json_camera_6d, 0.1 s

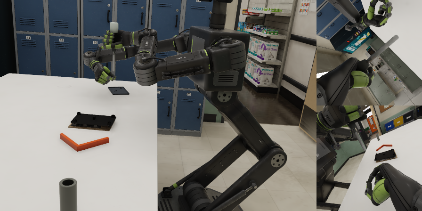R -217 -128 1580, 84 55 3, -16 29 -94, 0, tips 18 41 106, 19 54 107, 7 45 64, -10 43 57, -22 41 52. L -256 -275 1370, -83 17 -54, 56 18 -81, 0, tips 35 -65 102, 20 -38 68, 6 -37 68, -9 -32 64, -22 -30 62. Base. Camera 507, 7 -95 -31
{"right": {"position": [-0.217, -0.128, 1.580], "rotation": [0.524, -0.784, -0.334, -0.160, 0.294, -0.942], "gripper": 0.000, "thumb": [0.018, 0.041, 0.106], "index": [0.019, 0.054, 0.107], "middle": [0.007, 0.045, 0.064], "ring": [-0.010, 0.043, 0.057], "little": [-0.022, 0.041, 0.052]}, "left": {"position": [-0.256, -0.275, 1.370], "rotation": [0.039, 0.969, 0.243, 0.560, 0.180, -0.808], "gripper": 0.000, "thumb": [0.035, -0.065, 0.102], "index": [0.020, -0.038, 0.068], "middle": [0.006, -0.037, 0.068], "ring": [-0.009, -0.032, 0.064], "little": [-0.022, -0.030, 0.062]}, "base": [0.000, 0.000, 0.000]}

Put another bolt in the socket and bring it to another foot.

{"right": {"position": [-0.215, -0.130, 1.566], "rotation": [0.436, -0.819, -0.372, -0.261, 0.281, -0.924], "gripper": 0.000, "thumb": [0.019, 0.043, 0.104], "index": [0.020, 0.051, 0.105], "middle": [0.007, 0.045, 0.064], "ring": [-0.010, 0.042, 0.057], "little": [-0.021, 0.041, 0.053]}, "left": {"position": [-0.256, -0.275, 1.370], "rotation": [0.044, 0.968, 0.246, 0.560, 0.180, -0.809], "gripper": 0.000, "thumb": [0.034, -0.068, 0.100], "index": [0.022, -0.046, 0.056], "middle": [0.005, -0.043, 0.058], "ring": [-0.010, -0.043, 0.053], "little": [-0.022, -0.041, 0.049]}, "base": [0.000, 0.000, 0.000]}
